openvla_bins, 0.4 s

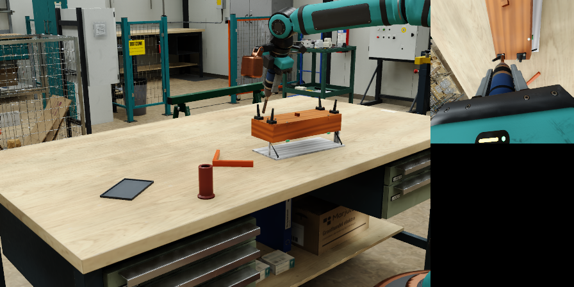R 183 -193 1685, -14 77 62, 54 58 -61, 37. Camera 505, -2 -96 -26

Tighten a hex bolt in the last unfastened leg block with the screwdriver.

127 121 127 99 136 118 62
